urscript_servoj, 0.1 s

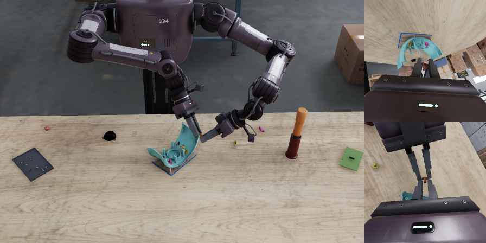R joints 101 5 -106 107 -52 -35 -65, 462 155 150, 57 41 -71, 81 -41 42, 13. L joints 42 63 -42 98 -70 27 2, 479 182 137, 4 -80 -60, 88 -26 40, 18. Torso joints 664. Base. Camera 1567 87 1176, -75 1 -66, 1 100 0
servoj([1.7588, 0.0789, -1.8563, 1.8688, -0.9128, -0.6053, -1.1394]) # right
rq_move(226) # right
servoj([0.7384, 1.0936, -0.7303, 1.7089, -1.2142, 0.4650, 0.0347]) # left
rq_move(214) # left
set_torso([0.664])
set_base([0.000, 0.000, 0.0000])

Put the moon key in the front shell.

servoj([1.7557, 0.0792, -1.8624, 1.8718, -0.9001, -0.6201, -1.1429]) # right
rq_move(255) # right
rq_move(255) # left
set_base([0.000, 0.000, 0.0003])
